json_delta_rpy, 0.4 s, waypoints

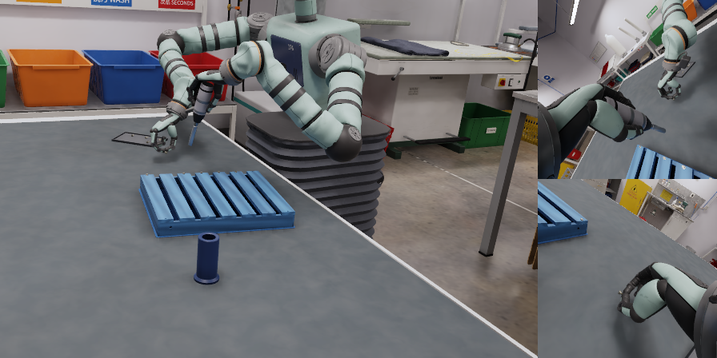R 508 31 30, -2 31 -95, 100 3 -1, 0, tips 14 34 90, 16 44 92, 6 37 58. L 478 214 216, 16 -26 -95, -61 73 -30, 26, tips 13 -18 104, 20 -55 105, 6 -57 105. Base. Camera 1025 1567 567, -46 -82 -35, -88 46 9

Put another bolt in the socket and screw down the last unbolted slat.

{"right": {"position": {"x": -15.6, "y": 9.3, "z": 8.5}, "rotation": {"roll": 16.3, "pitch": 0.3, "yaw": 1.9}, "thumb": {"thumb_x": 1.0, "thumb_y": 3.0, "thumb_z": -1.0}, "index": {"index_x": -0.1, "index_y": -2.1, "index_z": -1.1}, "middle": {"middle_x": -0.1, "middle_y": -0.1, "middle_z": 0.7}}, "left": {"position": {"x": -13.0, "y": -18.9, "z": -6.2}, "rotation": {"roll": -6.0, "pitch": -7.7, "yaw": -13.3}, "grip": 0.13, "thumb": {"thumb_x": 1.8, "thumb_y": -25.0, "thumb_z": -8.0}, "index": {"index_x": -1.5, "index_y": 13.1, "index_z": -4.0}, "middle": {"middle_x": -0.6, "middle_y": 11.3, "middle_z": -4.4}}, "base": {"forward": 0.0, "left": -0.2, "turn_left": 0.0}}
